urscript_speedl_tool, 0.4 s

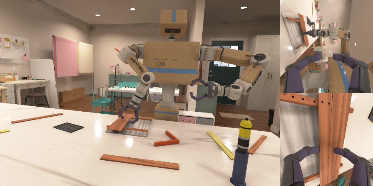R -77 341 1013, -42 90 6, -89 -42 19, 35, tips 0 -26 130, 0 26 130. L 294 119 968, -97 0 24, 0 -100 0, 30, tips 0 24 130, 0 -23 130. Base. Camera 378, 1 16 99, 100 -4 0

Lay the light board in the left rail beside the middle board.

speedl(in_tool([0.006, 0.011, -0.023, 0.04, -0.01, 0.00]), a=5) # right
rq_move(184) # right
set_thumb([0.000, 0.000, 0.000]) # right
set_index([0.000, 0.000, 0.000]) # right
speedl(in_tool([0.000, 0.000, 0.000, 0.00, 0.00, 0.00]), a=5) # left
rq_move(194) # left
set_thumb([0.000, 0.000, 0.000]) # left
set_index([0.000, 0.000, 0.000]) # left
set_base([0.000, 0.000, 0.000])
